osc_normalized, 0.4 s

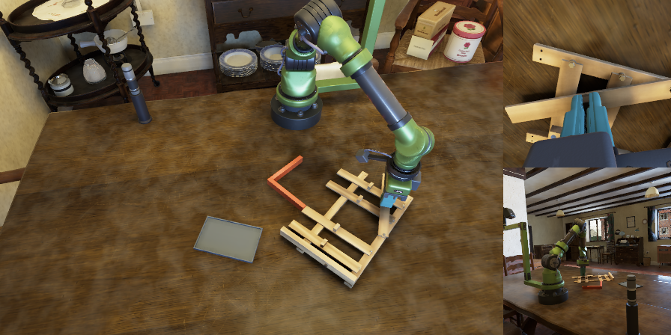R 416 138 798, -6 3 -100, 91 -41 -7, 7. Camera 884 -242 1508, -66 6 -74, 14 99 -4

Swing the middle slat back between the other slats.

[0.000, 0.000, 0.000, 0.000, 0.000, 0.000, 0.99]
